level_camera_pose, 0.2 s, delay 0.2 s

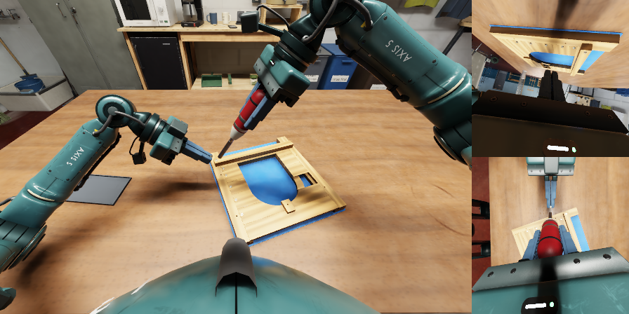R 26 191 318, -50 86 0, -20 -11 97, 34. L -75 309 318, 78 62 0, -3 3 100, 2. Base. Head 0 44. Camera 424, 0 69 72, 100 0 0
R507548330450586500480489597034 L481577330578562500497503600002 B500500500 E500500

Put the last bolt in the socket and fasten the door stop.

R507548330450586500480489597000 L484578330579561500500500600000
